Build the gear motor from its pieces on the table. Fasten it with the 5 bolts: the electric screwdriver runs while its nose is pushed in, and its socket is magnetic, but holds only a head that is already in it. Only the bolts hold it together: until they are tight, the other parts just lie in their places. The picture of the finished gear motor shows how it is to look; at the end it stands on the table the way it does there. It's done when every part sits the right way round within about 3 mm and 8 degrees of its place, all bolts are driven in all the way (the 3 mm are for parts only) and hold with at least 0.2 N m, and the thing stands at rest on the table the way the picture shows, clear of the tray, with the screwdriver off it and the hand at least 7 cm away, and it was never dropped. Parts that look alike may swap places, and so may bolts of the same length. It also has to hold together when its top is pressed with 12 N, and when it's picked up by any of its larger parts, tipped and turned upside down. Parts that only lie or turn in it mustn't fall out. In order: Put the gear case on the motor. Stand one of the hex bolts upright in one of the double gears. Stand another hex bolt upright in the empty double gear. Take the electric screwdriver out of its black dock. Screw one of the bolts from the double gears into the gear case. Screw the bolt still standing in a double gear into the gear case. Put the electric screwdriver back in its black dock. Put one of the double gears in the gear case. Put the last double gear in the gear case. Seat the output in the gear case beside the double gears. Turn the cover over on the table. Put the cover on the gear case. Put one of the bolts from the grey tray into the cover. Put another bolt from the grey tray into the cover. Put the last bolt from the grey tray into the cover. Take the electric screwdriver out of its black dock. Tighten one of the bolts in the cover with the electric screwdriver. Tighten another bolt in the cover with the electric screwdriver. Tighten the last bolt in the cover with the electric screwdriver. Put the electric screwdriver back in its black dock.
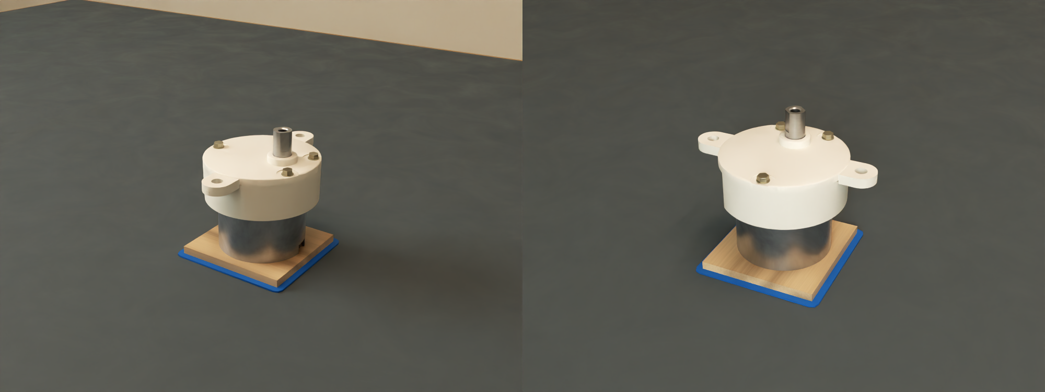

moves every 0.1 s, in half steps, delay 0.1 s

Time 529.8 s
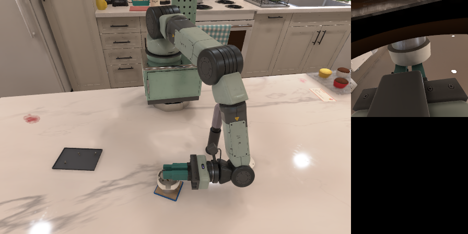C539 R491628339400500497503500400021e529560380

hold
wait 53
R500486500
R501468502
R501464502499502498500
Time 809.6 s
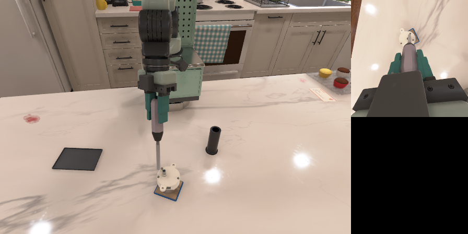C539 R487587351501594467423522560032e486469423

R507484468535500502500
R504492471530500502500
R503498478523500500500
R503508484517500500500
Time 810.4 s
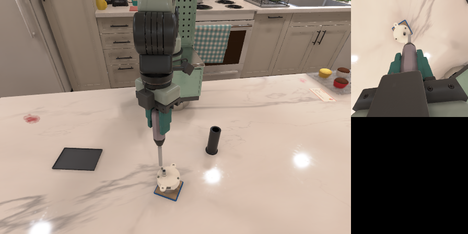C539 R488587343500600500423500563032e487478407

hold
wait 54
R500500500
R503504501
R505506502
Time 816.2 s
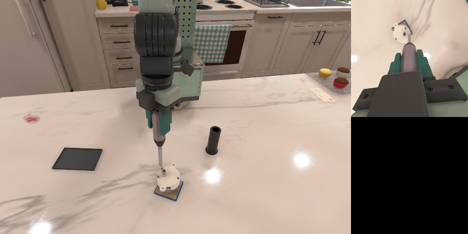C539 R488588343499600500423500563032e487478407

R505508502
R503508501
R500506500
R500504500
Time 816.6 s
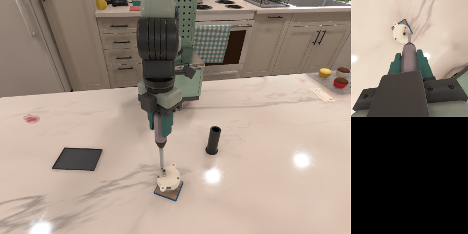C539 R489590343499600500423500563032e487479406

R500504500
R500504500
R500504500
R500504500
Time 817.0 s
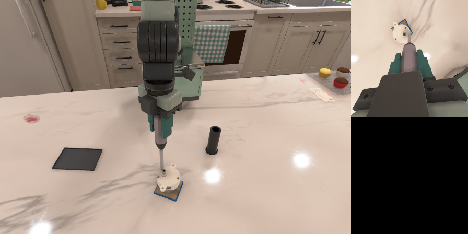C539 R489591343499600500423500563032e487479406

R500504500
R500504500
R500506500
R500508500
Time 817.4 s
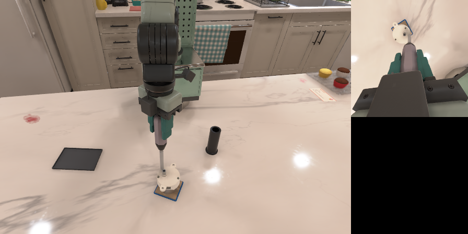C539 R489592343499600500423500563032e487480405

hold
R500508500
hold
R500506500
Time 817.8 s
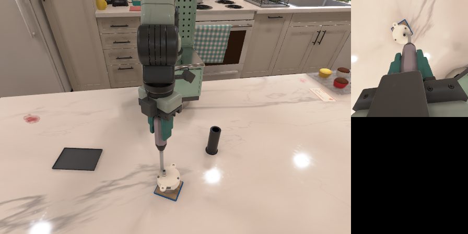C539 R489592343499600500423500563032e487480405

hold
R501508502
hold
hold
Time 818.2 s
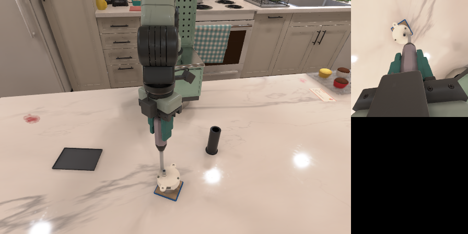C539 R489593343499600500423500563032e487480405

R500506500
R500508500
hold
hold
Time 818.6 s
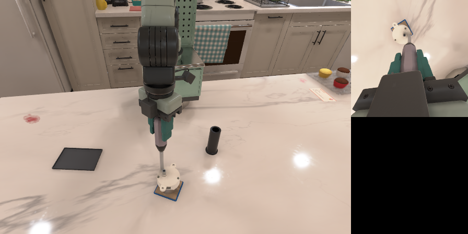C539 R489593343499600500423500563032e487480405

hold
hold
hold
R500508500
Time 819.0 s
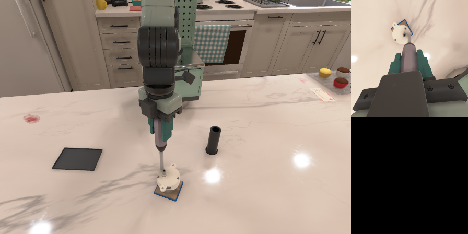C539 R489593343499600500423500563032e487480405

hold
hold
hold
hold
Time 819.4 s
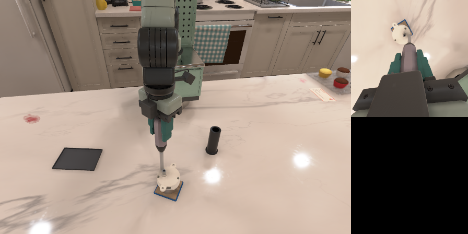C539 R489593343499600500423499563032e487480404

hold
hold
R501508502
hold
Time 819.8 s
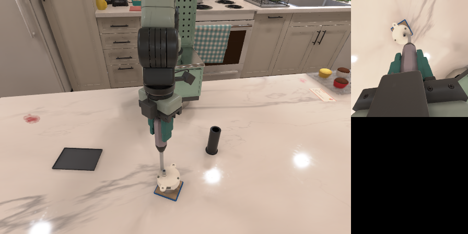C539 R489593343499600500423499563032e487480404

hold
hold
hold
R500508500
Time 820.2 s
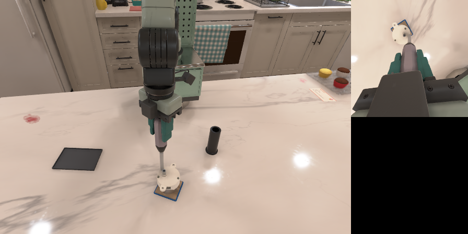C539 R489594343499600500423500563032e488480404

hold
hold
hold
hold
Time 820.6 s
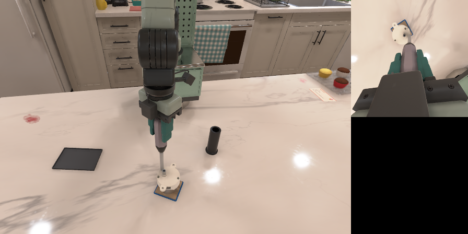C539 R489594343499600500423499563032e487481404

hold
hold
hold
hold
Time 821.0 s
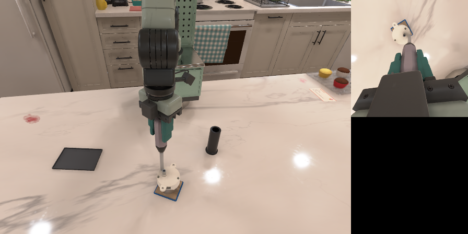C539 R489594343499600500422499563032e487481404

hold
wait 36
R504506501499500503500
R515502501500500511500
R528500501499500520500
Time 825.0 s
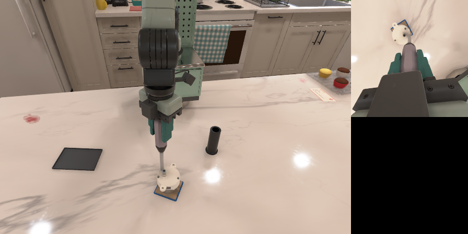C539 R490594343499600500423499563032e488481404

R540504500498500530500
R549508499500500534500
R551512501498500537500
R546512503498500535500
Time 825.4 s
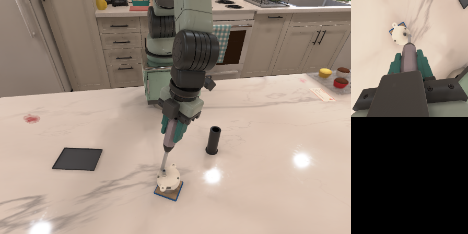C539 R499594343474597500425480563032e508484404

R532506501498500524500
R517492500500500513500
R506470500
R506452506500500500500
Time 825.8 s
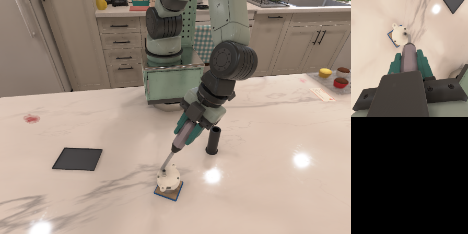C539 R505594344459591499429469564032e516486405

R516446520499500492500
R532450542499500485500
R548454563499500479500
R564460577499498475500
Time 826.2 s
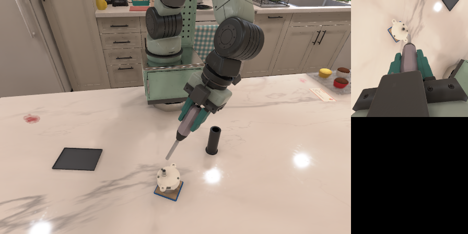C539 R508585348465594499428474564032e513480411

R569468579501500472500
R571474581501500472500
R573480580501500472500
R571488572502500476500
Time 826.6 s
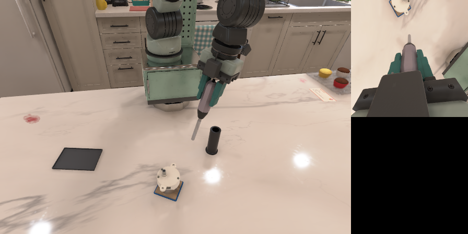C539 R522578365484599498424489564032e506470426

R558498560501500480500
R541512543502500487500
R523532522502500493500
R509552507
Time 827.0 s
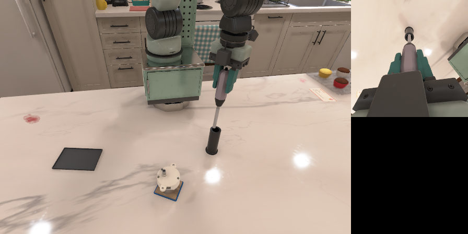C539 R535578378498600498423500564032e504467433

R501570502
R500582500
R500582500
R498574501
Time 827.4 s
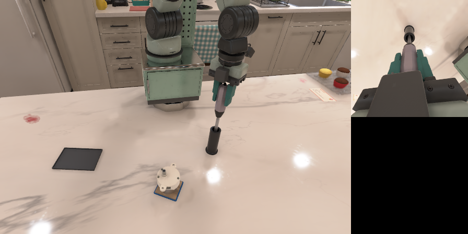C539 R536592378499600499423500564032e510472425

R498560501
R500542500
R500522500
R500510500
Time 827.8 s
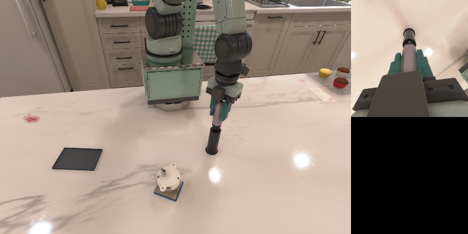C539 R535607379499600499423500564032e515478416

R500504500
R500504500500500500523
hold
hold
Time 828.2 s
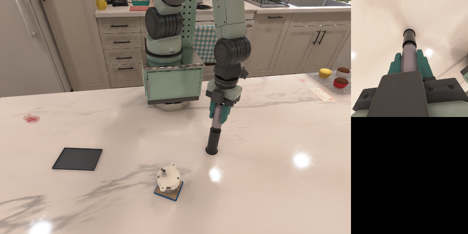C539 R536608379499600499423500564032e516479415

hold
hold
hold
hold
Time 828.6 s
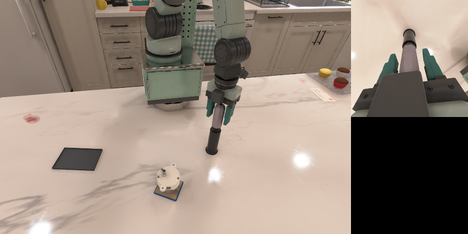C539 R535608379499600499423500564055e516479415

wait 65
R500486500
R500468500
R501446497
R501428497
R500424500
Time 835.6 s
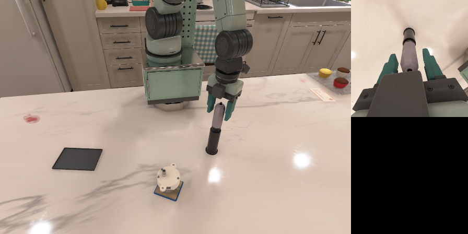C539 R536601378499600499423500564055e513475420

R501430502
R500446500
R500464500
R500482500
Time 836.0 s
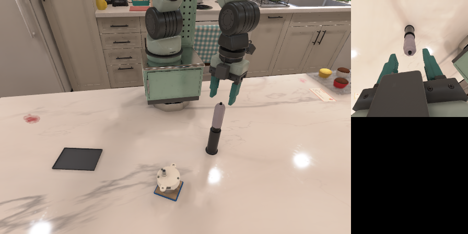C539 R536586378499600499423500564055e507469430

R500494500
hold
hold
hold
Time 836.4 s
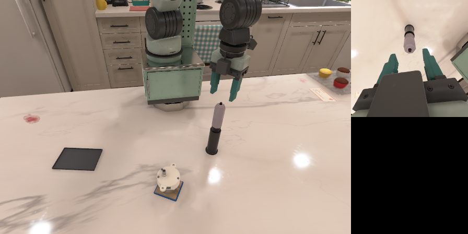C539 R536584378499600499423500564055e507469430

hold
hold
hold
hold
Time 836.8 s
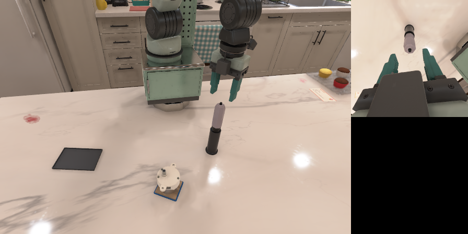C539 R536584378499600499423500564055e507469430

hold
hold
hold
hold
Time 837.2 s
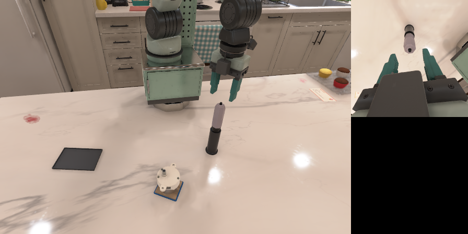C539 R536584378499600499423500564055e507469430

done
